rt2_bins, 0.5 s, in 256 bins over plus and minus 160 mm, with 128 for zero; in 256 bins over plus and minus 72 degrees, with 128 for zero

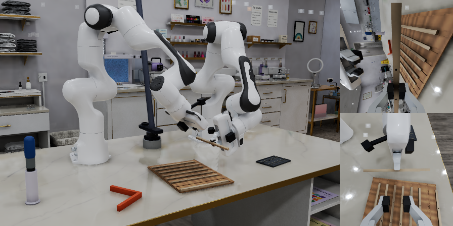R 441 -41 193, 0 71 -71, 100 -1 -1, 22. L 442 54 122, 0 -93 -36, -2 36 -93, 8. Camera 1574 -922 509, -82 54 -17, 55 84 1

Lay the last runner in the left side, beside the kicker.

0 147 70 129 103 137 112 183 152 95 136 170 153 153 255
